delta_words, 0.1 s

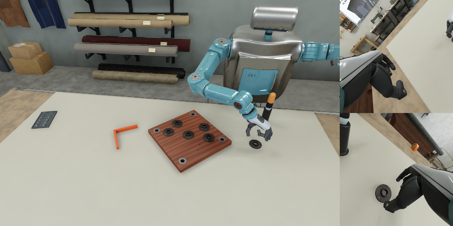R 399 733 705, 0 100 0, 90 -1 -43, 46, tips 16 5 123, 15 88 123, 6 44 74. L 732 563 715, 0 100 -1, 27 1 96, 23, tips 17 -20 107, 17 -73 108, 6 -43 74. Base. Camera 1550, -2 63 78, 100 3 0

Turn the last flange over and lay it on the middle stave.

R right 1 down 8 away 1 tipaway 0 close 14t500511484i501489485m500500500 L right 0 open 1t500500500i500500500m500500500 B500500500
